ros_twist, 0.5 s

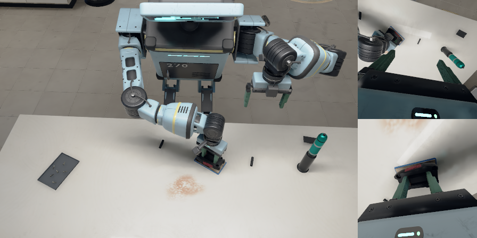R 485 103 45, 0 0 -100, -53 -85 0, 46. L 444 265 336, 0 0 -100, 0 100 0, 110. Base. Camera 1127 16 1073, -63 -4 -78, -6 100 0

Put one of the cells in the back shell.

right_twist: {linear: {x: 0.001, y: -0.010, z: 0.039}, angular: {x: 0.00, y: 0.00, z: 0.00}}
right_gripper: {position: 0.046}
left_twist: {linear: {x: 0.006, y: 0.006, z: -0.062}, angular: {x: 0.00, y: 0.00, z: -0.39}}
left_gripper: {position: 0.091}
cmd_vel: {linear: {x: 0.000, y: 0.000}, angular: {z: 0.000}}
